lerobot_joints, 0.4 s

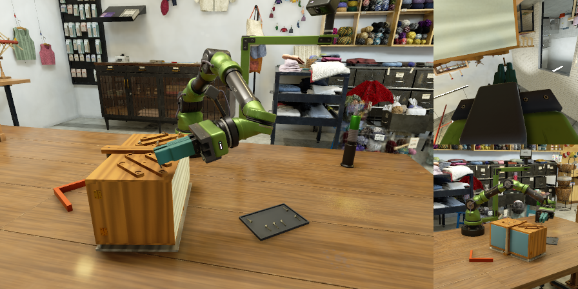R joints -36 54 -6 63 -104 100 -97, 575 122 213, 50 -83 -24, 85 52 -3, 6. Camera 1021 324 400, -93 -19 -33, -21 98 1
{"j1.pos": -36.1, "j2.pos": 53.7, "j3.pos": -5.7, "j4.pos": 62.9, "j5.pos": -103.9, "j6.pos": 100.4, "j7.pos": -97.1, "grip.pos": 6}

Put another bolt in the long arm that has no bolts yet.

{"j1.pos": -36.1, "j2.pos": 53.8, "j3.pos": -5.6, "j4.pos": 63.0, "j5.pos": -103.8, "j6.pos": 100.3, "j7.pos": -96.7, "grip.pos": 0}
